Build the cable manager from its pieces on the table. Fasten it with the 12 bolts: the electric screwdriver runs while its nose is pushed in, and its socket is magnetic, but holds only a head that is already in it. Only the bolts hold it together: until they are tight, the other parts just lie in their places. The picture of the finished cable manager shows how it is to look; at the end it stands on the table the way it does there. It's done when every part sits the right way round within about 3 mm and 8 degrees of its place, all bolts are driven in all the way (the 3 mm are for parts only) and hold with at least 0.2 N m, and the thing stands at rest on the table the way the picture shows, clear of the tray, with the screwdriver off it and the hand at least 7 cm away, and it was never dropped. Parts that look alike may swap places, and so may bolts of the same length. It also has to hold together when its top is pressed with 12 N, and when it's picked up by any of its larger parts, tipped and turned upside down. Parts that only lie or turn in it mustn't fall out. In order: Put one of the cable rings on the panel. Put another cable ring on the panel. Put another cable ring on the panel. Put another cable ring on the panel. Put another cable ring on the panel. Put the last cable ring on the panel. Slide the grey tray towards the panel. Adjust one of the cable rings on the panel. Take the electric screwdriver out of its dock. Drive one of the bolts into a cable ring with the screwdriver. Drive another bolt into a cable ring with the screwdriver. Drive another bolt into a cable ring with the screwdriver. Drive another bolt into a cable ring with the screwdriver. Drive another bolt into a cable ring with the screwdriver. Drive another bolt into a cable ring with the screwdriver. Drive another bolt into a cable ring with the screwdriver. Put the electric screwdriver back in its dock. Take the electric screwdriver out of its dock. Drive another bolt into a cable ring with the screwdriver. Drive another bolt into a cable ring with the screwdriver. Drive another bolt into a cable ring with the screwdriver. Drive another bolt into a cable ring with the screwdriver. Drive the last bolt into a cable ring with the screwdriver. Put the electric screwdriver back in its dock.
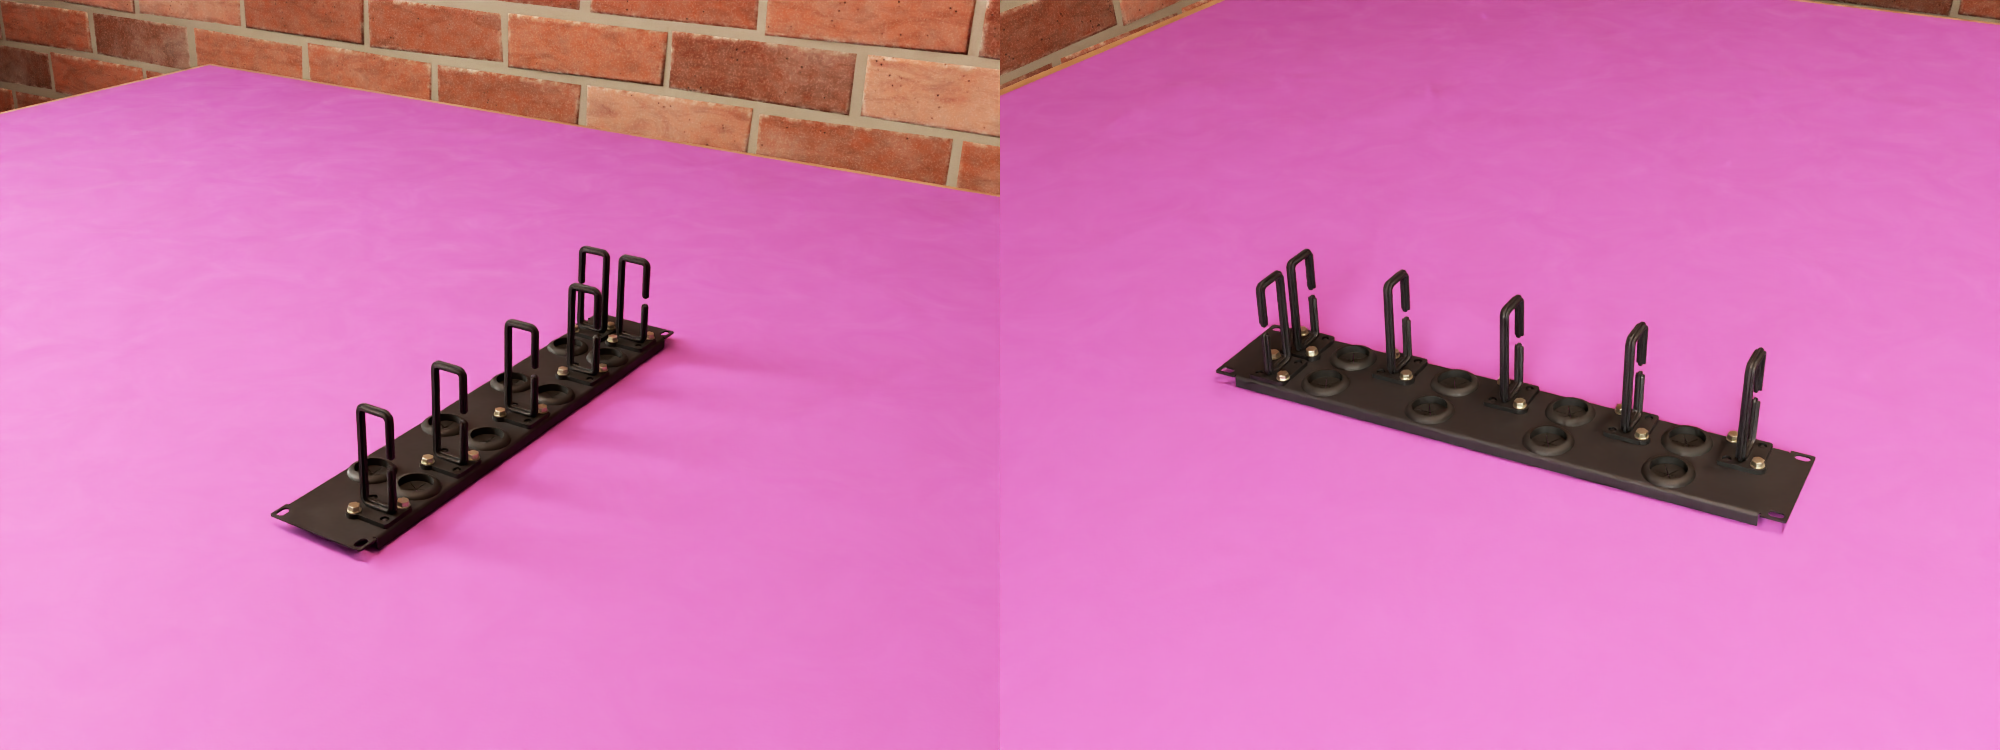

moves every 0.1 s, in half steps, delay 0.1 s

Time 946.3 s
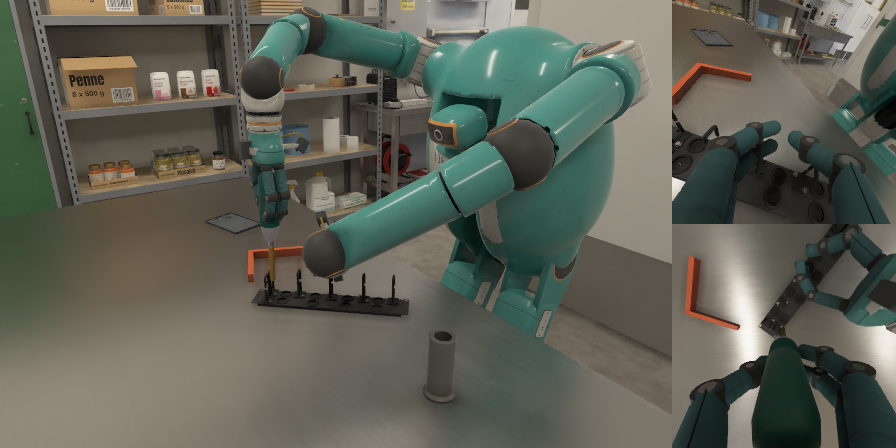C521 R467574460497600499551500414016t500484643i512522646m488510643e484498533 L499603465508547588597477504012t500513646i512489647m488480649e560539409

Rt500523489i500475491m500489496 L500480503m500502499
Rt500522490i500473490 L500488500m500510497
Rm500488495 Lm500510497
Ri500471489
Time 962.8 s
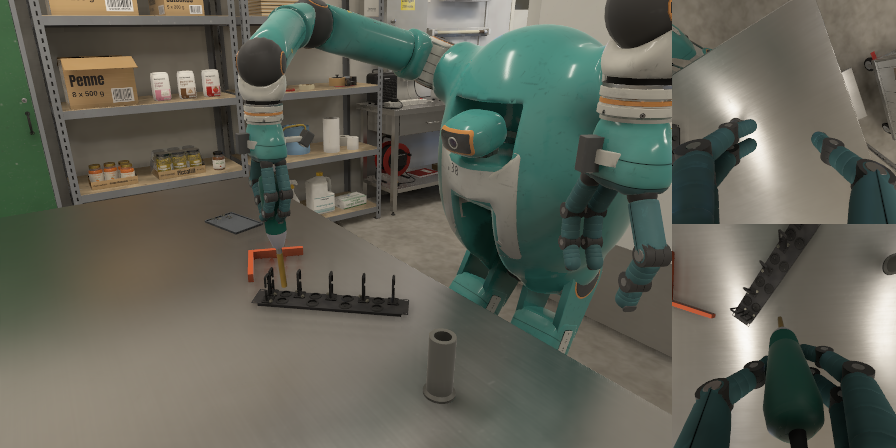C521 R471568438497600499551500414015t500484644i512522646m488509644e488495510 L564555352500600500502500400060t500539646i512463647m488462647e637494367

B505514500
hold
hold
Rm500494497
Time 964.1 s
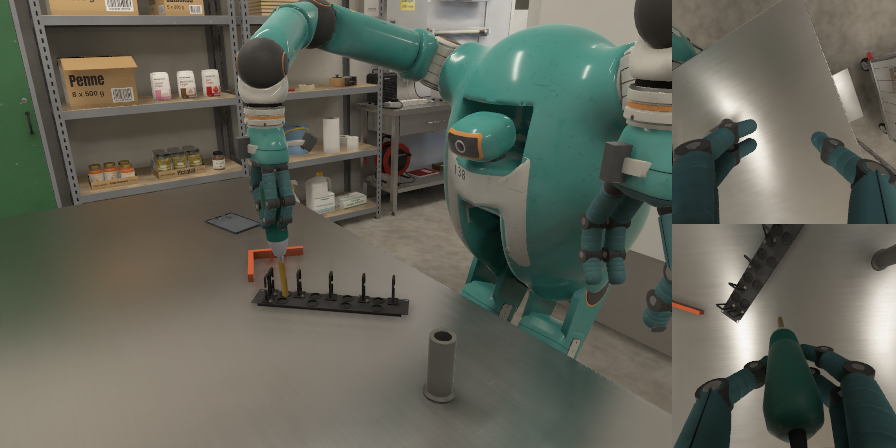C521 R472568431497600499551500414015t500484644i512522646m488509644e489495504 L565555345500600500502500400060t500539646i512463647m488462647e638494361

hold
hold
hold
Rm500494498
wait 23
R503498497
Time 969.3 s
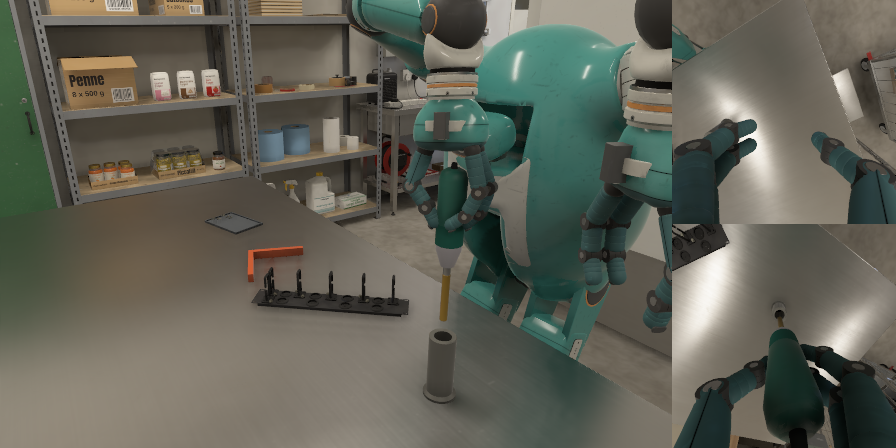C521 R534556393500599486588494453014t500484644i512522646m488508644e516490474 L565555345500600500502500400060t500539646i512463647m488462647e638494360

hold
hold
hold
hold
hold
hold
Rm500495498
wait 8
R501504502
R501512502
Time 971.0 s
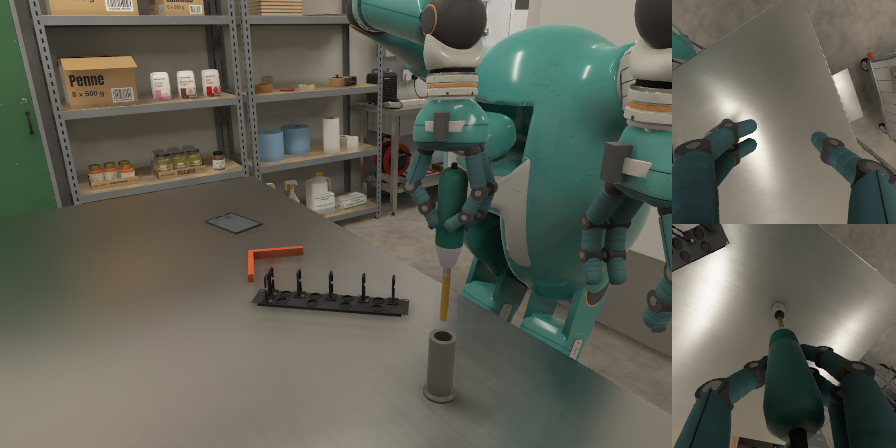C521 R534556393500599486588494453014t500484644i512522646m488508644e516490474 L565555345500600500502500400060t500539646i512463647m488462647e638494360

R503526500
R503536500
R501546502
R500552503
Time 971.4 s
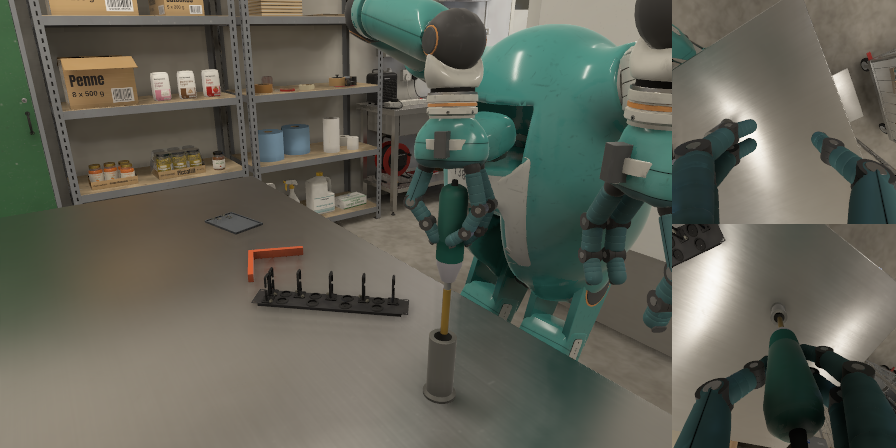C521 R535562393500599486588494453014t500484644i512522646m488508644e516492473 L565555345500600500502500400060t500539646i512463647m488462647e638494360

R501556502
R500556500
R500556500
R500558500
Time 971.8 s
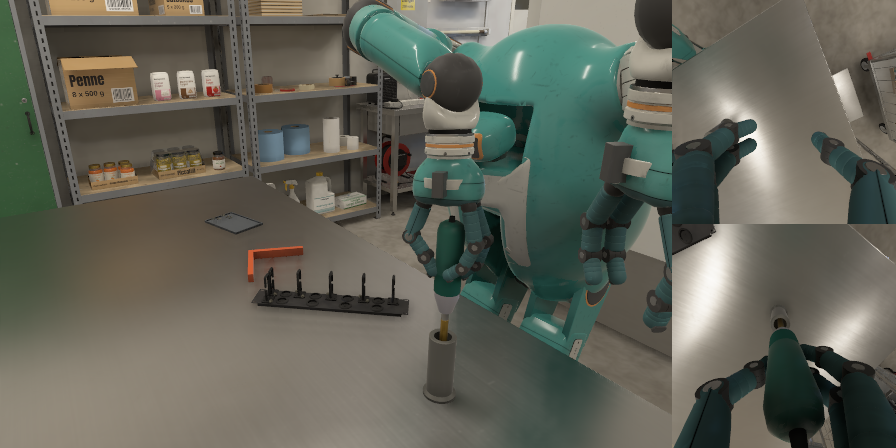C521 R535575394500599487588494453014t500484644i512522646m488508644e515498472 L565555345500600500502500400060t500539646i512463647m488462647e638494360

R500548500
R499534498
R499520498
R500514500
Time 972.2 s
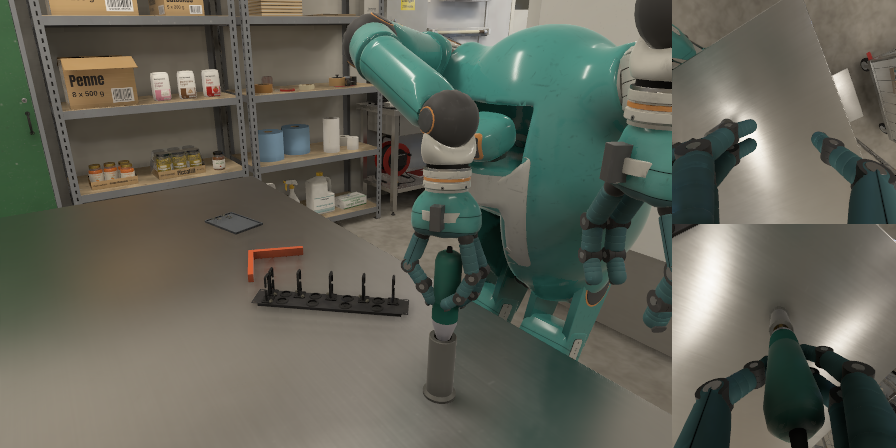C521 R534585393500599487588494453014t500484644i512522646m488508644e515504470 L565555345500600500502500400060t500539646i512463647m488462647e638494360

R500506500
R498504501
hold
hold
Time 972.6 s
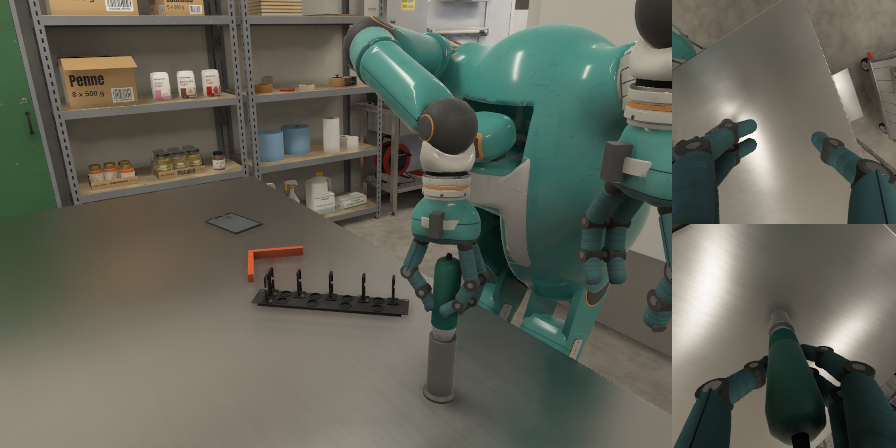C521 R534586393500599486588494453014t500484644i512522646m488508644e515506470 L565555345500600500502500400060t500539646i512463647m488462647e638494361

Rt500521490
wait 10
Rt500520490m500496498
Rt500519492i500472488m500498499
R500504500t500514495i500479492
Rt500505498i500493498m500499500
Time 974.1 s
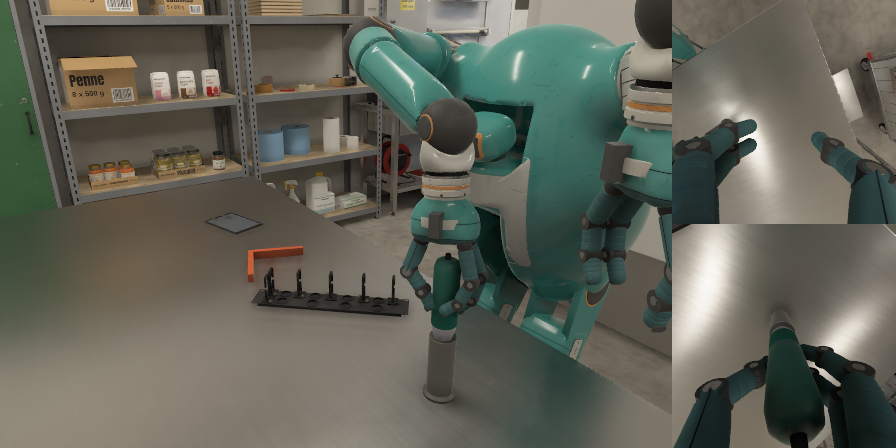C521 R534586393500599486588493453014t500484644i512522646m488508644e515506470 L565555345500600500502500400060t500539646i512463647m488462647e638494360

Rt500499500i500501500m500501500
Rt500498500i500502500m500502500
Rt500498500i500502500m500503500
R500502500
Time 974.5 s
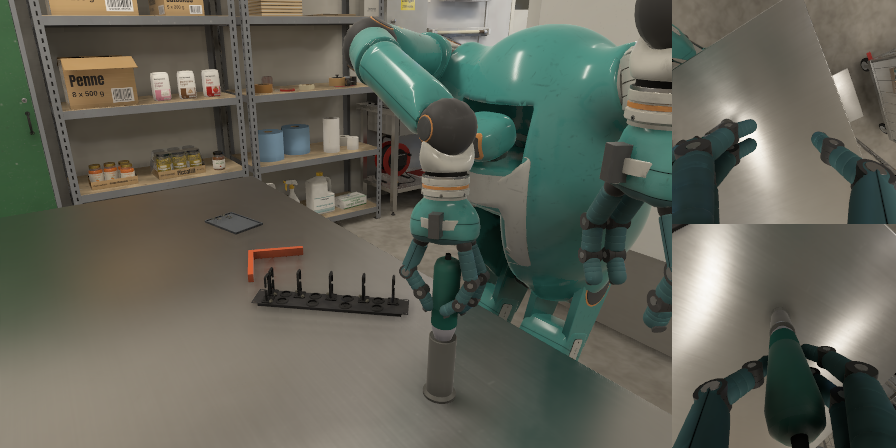C521 R534587393500599486588493453019t500481644i512525647m488510644e515506470 L565555345500600500502500400060t500539646i512463647m488462647e638494360

Rt500497500i500503500m500504500
Rt500491501i500507500m500516502
Rt500491501
Rt500493501i500502500m500513502
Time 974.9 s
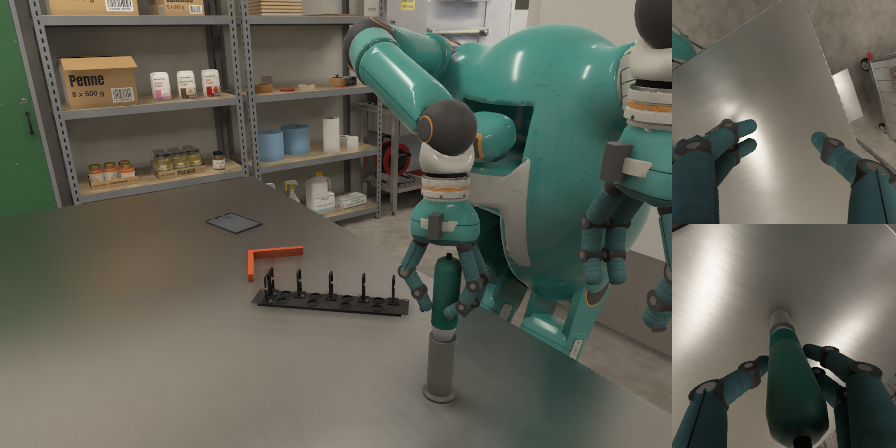C521 R534587393500599486588494453031t500476645i512529647m488518645e515506470 L565555345500600500502500400060t500539646i512463647m488462647e638494360

Ri500498500
Rt500498500m500503501
Rt500495500i500502500m500506500
Rt500494500i500505500m500507500
R500498500
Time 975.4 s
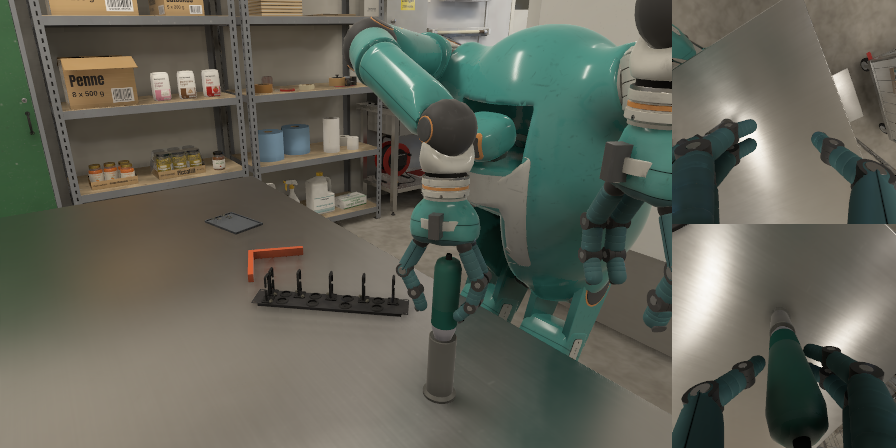C521 R534587393500599486588494453041t500470645i512529647m488528647e515506470 L565555345500600500502500400060t500539646i512463647m488462647e638494360

Ri500503500
Rt500496500i500504500m500504500
hold
R500498500
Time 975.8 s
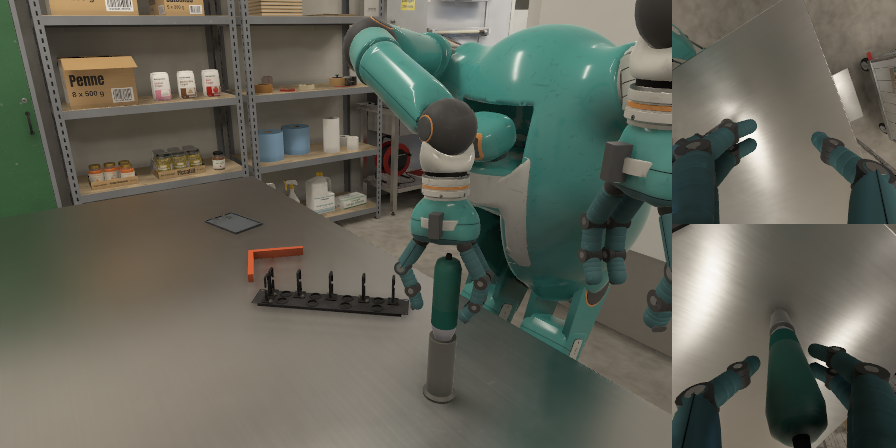C521 R534586393500599486588494453055t500464645i512536647m488535646e515506470 L565555345500600500502500400060t500539646i512463647m488462647e638494360

hold
R500498500t500499500
hold
R500498500
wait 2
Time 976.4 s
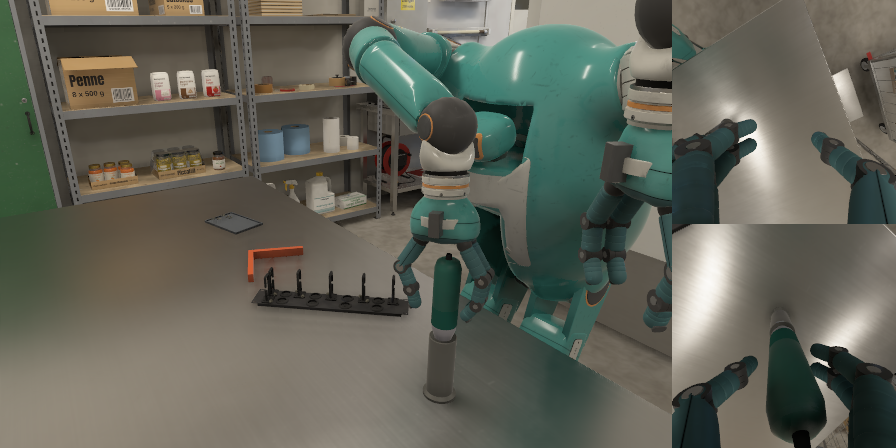C521 R534586393500599486588494453057t500462645i512536647m488536646e515506470 L565555345500600500502500400060t500539646i512463647m488462647e638494360

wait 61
R501502502502500499500
R501504502504500499500t500502500i500498500m500498500
R503508503508500501500t500503500
R504508502511500501500t500508499i500494499m500494499
